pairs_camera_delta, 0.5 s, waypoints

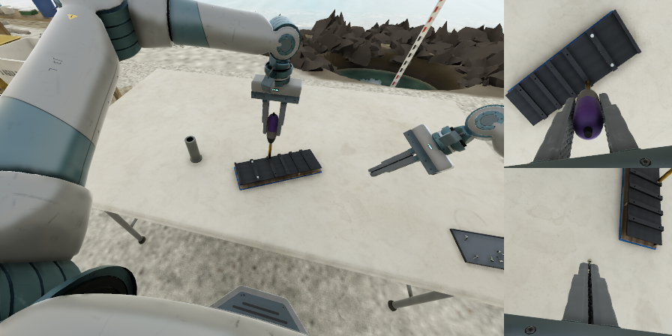R 392 12 617, -56 44 70, -23 -90 37, 2. L 65 -124 628, 0 63 78, -97 -18 14, 33. Base. Head 14 50. Camera 1332, 0 -64 -77

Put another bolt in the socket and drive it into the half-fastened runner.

R: position x=-99 y=-65 z=+46 rotation rx=-10.7 ry=-2.1 rz=+23.2 grip=-2 | L: position x=-1 y=-1 z=-2 rotation rx=+0.1 ry=+0.0 rz=+0.0 grip=-33 | base forward=+0 left=+0 turn_left=+0.0 | head pan=-0.2 tilt=+0.1
